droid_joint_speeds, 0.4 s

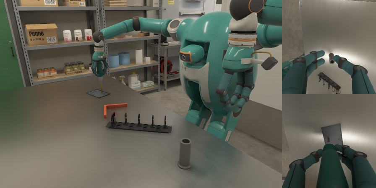R joints 56 94 -57 88 95 -75 2, 432 -541 903, 3 -4 -100, 99 13 2, 26, tips 0 -22 145, 12 21 146, -12 21 146. L joints 70 94 -46 100 -79 97 26, 425 433 1041, 0 0 -100, 100 0 0, 22, tips 0 20 145, 12 -19 147, -12 -18 146. Torso joints 471. Base. Camera 883 732 1259, -48 -80 -36, -85 52 -2

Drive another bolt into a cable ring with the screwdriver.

[0.03, -0.06, 0.02, -0.05, -0.04, -0.13, 1.53, 0.91, 0.000, 0.000, 0.000, 0.000, 0.000, 0.000, 0.000, 0.000, 0.000, 0.00, 0.00, 0.00, 0.00, 0.00, 0.00, 0.00, 0.83, 0.000, 0.000, 0.000, 0.000, 0.000, 0.000, 0.000, 0.000, 0.000, 0.000, 0.000, 0.000, 0.000]
